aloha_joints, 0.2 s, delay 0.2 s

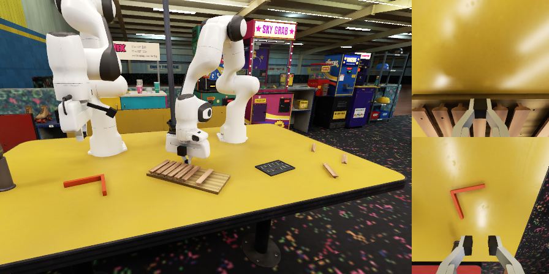R joints -1 -13 2 152 1 40 -90, 471 -356 214, 0 0 -100, 100 0 0, 22. L joints 47 24 3 141 -5 15 12, 356 -3 30, 0 0 -100, 68 74 0, 0. Camera 1155 -174 401, -91 29 -30, 30 95 1
[0.827, 0.424, 0.046, 2.466, -0.087, 0.258, 0.209, 0.00, -0.021, -0.219, 0.030, 2.658, 0.011, 0.703, -1.569, 0.28]

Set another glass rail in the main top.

[0.799, 0.303, 0.065, 2.525, -0.072, 0.320, 0.185, 0.47, -0.022, -0.219, 0.030, 2.658, 0.011, 0.703, -1.568, 0.28]
